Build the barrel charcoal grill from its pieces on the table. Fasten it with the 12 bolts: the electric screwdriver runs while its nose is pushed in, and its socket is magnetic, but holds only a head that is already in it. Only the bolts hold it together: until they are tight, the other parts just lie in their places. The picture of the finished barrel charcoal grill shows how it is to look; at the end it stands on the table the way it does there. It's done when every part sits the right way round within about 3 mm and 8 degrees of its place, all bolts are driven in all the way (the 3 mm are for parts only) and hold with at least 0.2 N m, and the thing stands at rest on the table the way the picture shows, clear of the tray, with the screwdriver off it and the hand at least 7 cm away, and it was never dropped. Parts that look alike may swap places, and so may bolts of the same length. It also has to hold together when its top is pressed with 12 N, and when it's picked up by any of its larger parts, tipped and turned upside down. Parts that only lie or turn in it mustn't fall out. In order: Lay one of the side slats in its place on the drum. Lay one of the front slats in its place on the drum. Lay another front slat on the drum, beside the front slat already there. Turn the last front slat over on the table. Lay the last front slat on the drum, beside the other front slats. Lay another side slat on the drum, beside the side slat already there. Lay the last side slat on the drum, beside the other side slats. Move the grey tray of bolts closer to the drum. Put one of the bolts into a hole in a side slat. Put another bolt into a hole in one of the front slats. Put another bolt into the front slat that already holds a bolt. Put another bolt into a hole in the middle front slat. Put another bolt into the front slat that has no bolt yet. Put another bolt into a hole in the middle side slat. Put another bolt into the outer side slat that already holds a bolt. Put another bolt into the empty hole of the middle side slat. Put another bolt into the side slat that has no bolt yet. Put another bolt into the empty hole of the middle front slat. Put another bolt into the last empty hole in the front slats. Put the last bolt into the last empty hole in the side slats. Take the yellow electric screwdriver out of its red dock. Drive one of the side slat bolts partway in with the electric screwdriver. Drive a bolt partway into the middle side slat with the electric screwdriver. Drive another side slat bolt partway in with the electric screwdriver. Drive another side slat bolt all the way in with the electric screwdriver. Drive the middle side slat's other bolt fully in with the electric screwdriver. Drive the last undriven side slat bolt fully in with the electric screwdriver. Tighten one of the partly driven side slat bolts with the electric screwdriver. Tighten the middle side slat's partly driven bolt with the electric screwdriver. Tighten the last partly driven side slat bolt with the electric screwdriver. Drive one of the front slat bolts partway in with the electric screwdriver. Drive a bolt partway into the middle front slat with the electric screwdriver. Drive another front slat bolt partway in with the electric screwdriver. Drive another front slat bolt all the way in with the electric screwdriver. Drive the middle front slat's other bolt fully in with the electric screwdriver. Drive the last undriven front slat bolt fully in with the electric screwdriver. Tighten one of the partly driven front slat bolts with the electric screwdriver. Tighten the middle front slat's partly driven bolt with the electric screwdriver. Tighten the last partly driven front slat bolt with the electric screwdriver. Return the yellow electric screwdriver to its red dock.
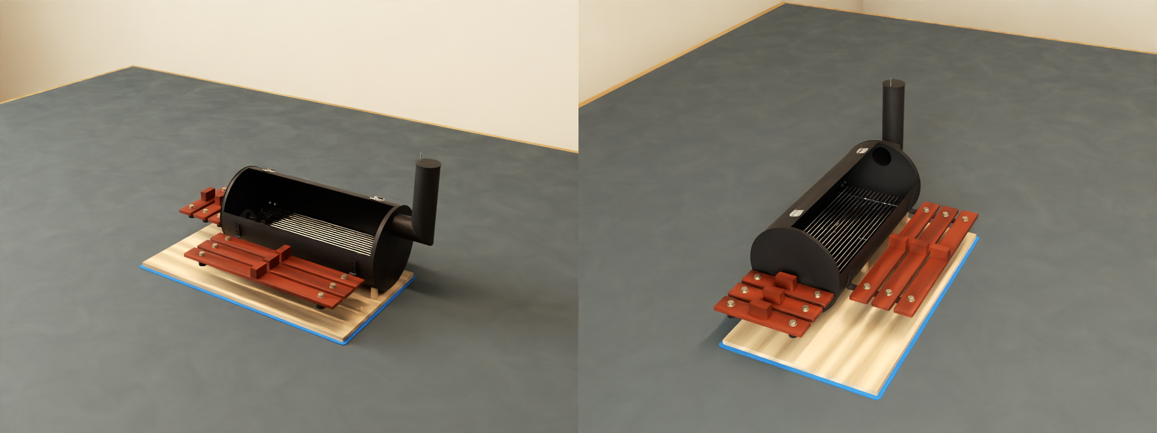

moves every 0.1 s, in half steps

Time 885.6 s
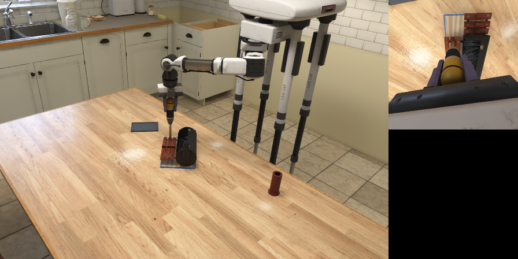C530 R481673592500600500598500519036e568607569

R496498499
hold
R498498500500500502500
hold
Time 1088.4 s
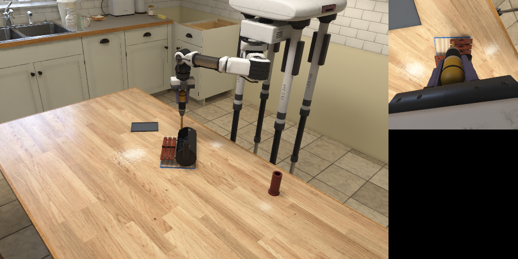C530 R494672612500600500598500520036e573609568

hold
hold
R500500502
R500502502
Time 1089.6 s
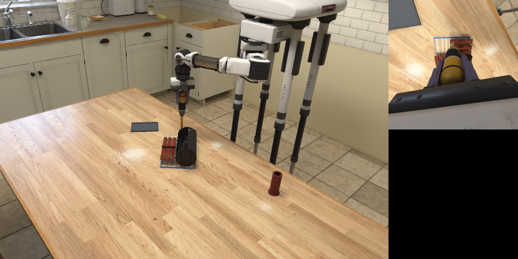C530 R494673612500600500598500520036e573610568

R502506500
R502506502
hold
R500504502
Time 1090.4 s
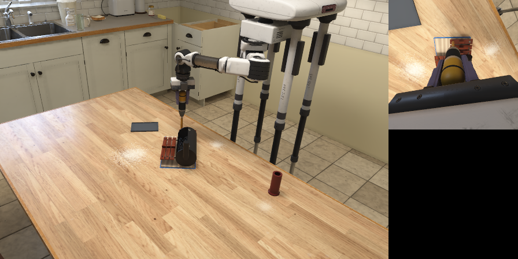C530 R494673612500600499598501520036e573610568

R500504500
R502504500
hold
hold
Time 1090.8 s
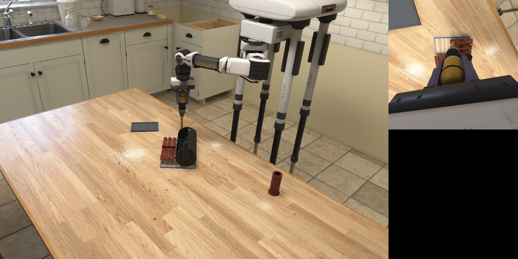C530 R494673612499600499598501520036e573610568

hold
hold
hold
hold
hold
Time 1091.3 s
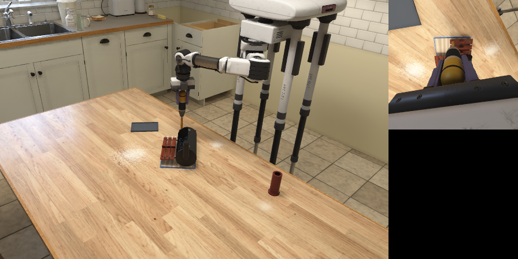C530 R494673612499600499598501520036e573610568

hold
hold
hold
R500502500
R500498500
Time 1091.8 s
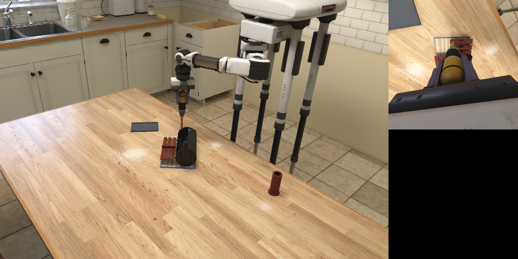C530 R494673612499600499598501520036e573610568

R500498500
hold
hold
hold
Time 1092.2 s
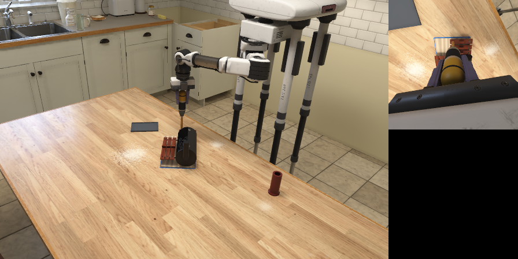C530 R494672612500600499598501520036e573610568

hold
hold
hold
hold
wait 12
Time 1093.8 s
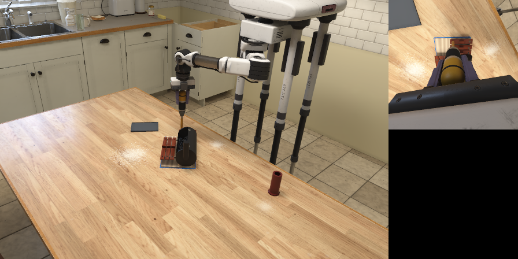C530 R494672612500600499598501520036e573610568

hold
hold
hold
hold
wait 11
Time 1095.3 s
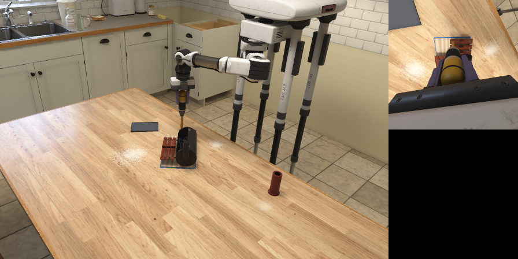C530 R494672612500600499598501520036e573610568

hold
hold
hold
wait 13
R500498500
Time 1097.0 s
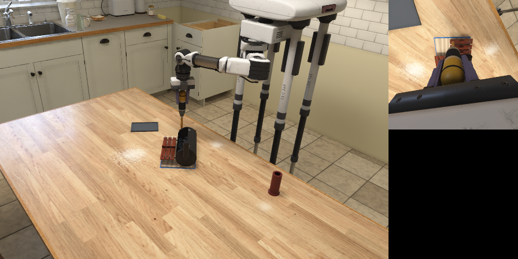C530 R494672612500600499598501520036e573610568

R500494500
R502486500
R500482500
R500482502
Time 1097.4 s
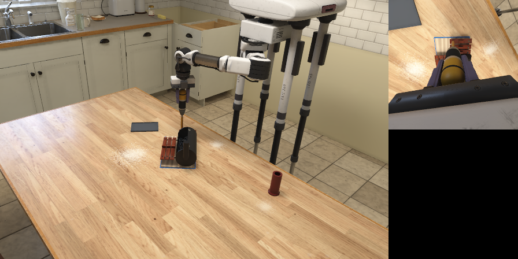C530 R495670612500600500598500520036e573609568

R506474501
R516460500
R544458498e544490500
R574470498
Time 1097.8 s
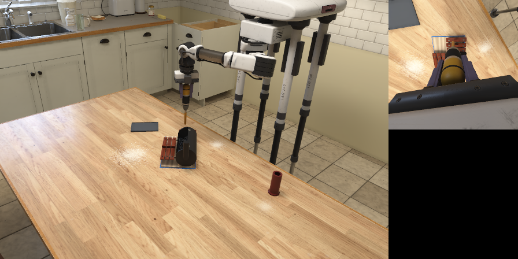C530 R501663612500600500598500520036e578606568

R580498497
R568522498
R542534498
R516532500
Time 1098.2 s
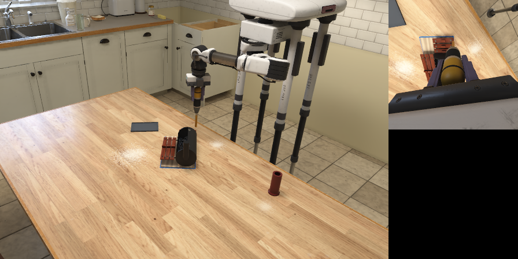C530 R513668612500600500598500520036e592609568

R502520500
hold
hold
hold
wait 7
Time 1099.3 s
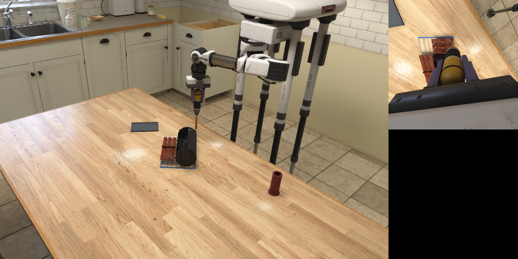C530 R513670612500600500598500520036e592610568

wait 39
R498498500
R494498501
R490500503
R488502504
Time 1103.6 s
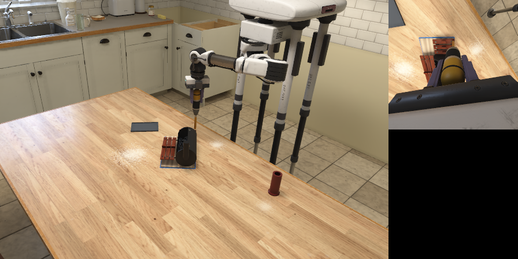C530 R512670612500600500598500520036e590610567

R488502502
R492502501
R498502502
R500502502
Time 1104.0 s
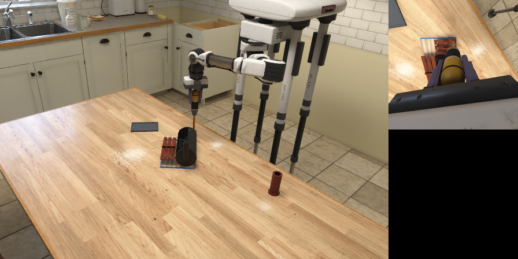C530 R510671612500600500598500520036e588610567

R500502500
hold
R500498498
hold
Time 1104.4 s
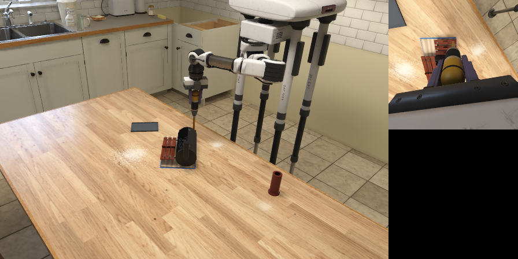C530 R510671612500600500598500520036e588611567

R502498500
hold
R502498502
R501498504
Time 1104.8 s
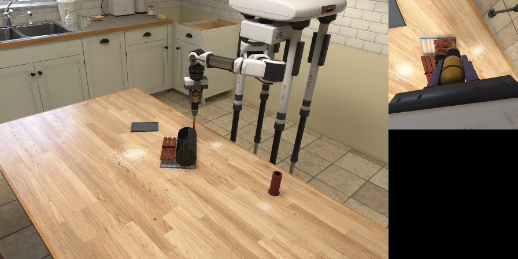C530 R510672612500600500598500520036e589611567

hold
R498498500
R498498498502494500500
R500498500502480500500
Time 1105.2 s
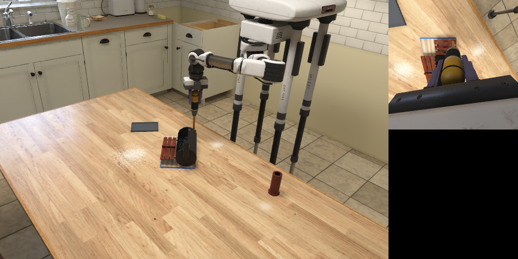C530 R510672613500600500597500523036e588611567

R502498500500466500500
R502498500500462500500
R500498500500462500500
R500498500500462500500
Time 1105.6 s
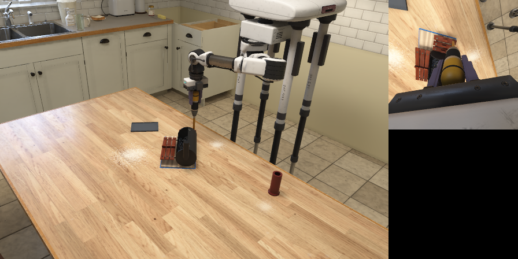C530 R510672612500600500587500549036e589609568

R500498500500460500500
R502498500500460500500
R502498500500462500500
R500498500500462500500
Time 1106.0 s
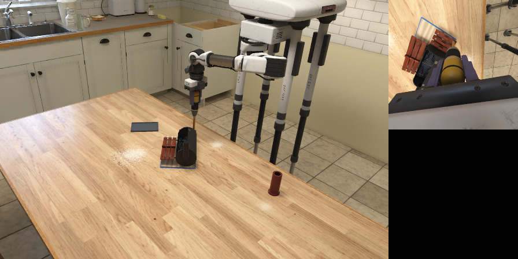C530 R510672612500600500569500572036e589606568

R500498502500462500500
R500498502500462500500
R500498502500462500500
R498498500502462500500
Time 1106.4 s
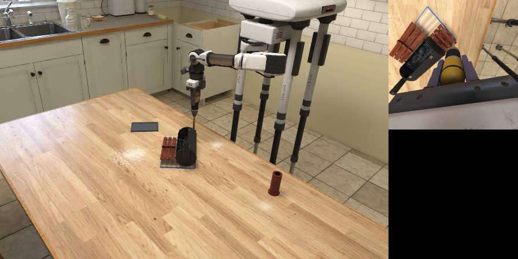C530 R510672613500600499546501589036e589604569

R500498500502462500500
R500498500502462500500
R500498502500468500500e500498500
R500498500500482500500
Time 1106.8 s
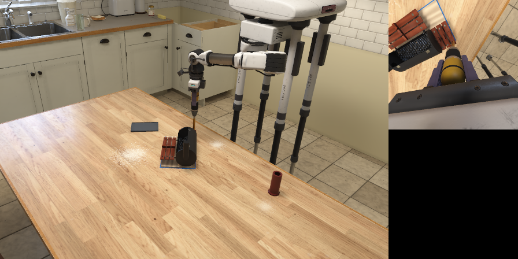C530 R510672613500600499523501597036e589602569

hold
R500496498
hold
R500498500
